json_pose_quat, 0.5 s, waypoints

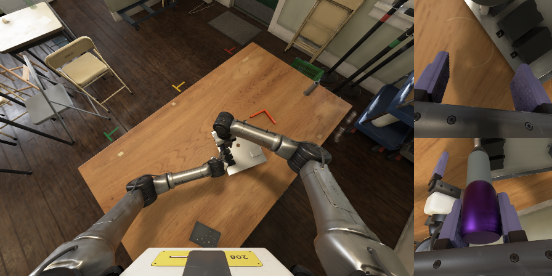R 437 -94 207, -24 -15 -96, 37 -93 5, 36. L 378 -73 65, 33 -17 -93, -45 -89 0, 77. Base. Head 0 69. Camera 216 0 883, 36 0 -93, 0 -100 0
{"right": {"position": [0.437, -0.094, 0.207], "rotation": [0.050, 0.972, 0.184, -0.133], "gripper": 0.036}, "left": {"position": [0.378, -0.073, 0.065], "rotation": [0.046, 0.955, -0.227, 0.184], "gripper": 0.077}, "base": [0.000, 0.000, 0.000], "head": [0.002, 1.200]}

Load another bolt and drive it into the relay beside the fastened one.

{"right": {"position": [0.437, -0.094, 0.206], "rotation": [0.054, 0.973, 0.184, -0.130], "gripper": 0.027}, "left": {"position": [0.331, -0.088, 0.063], "rotation": [0.068, 0.931, -0.272, 0.231], "gripper": 0.014}}
